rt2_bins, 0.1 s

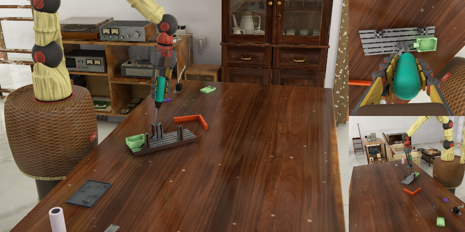R 532 -9 233, -16 -4 -99, -75 -64 15, 36. Base. Camera 1052 -1520 809, -27 88 -39, 96 27 -4

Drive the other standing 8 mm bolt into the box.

0 128 128 128 128 128 128 255 128 128 128
